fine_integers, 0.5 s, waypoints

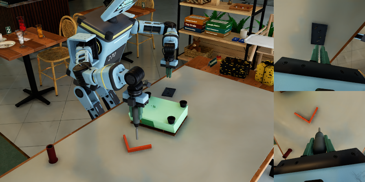R 539 -570 284, 0 0 -100, 100 -8 0, 32. L 439 146 130, 0 1 -100, -100 0 0, 8. Base. Camera 1046 -1545 1060, -39 77 -51, 90 44 -4
53947,-56982,28383,23067,21311,20,3202,43928,14599,13042,-22141,22223,75,786,0,0,0

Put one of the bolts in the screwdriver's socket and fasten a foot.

53933,-56963,28488,23131,21230,59,0,43790,14755,11688,-18865,24386,578,893,5,0,5
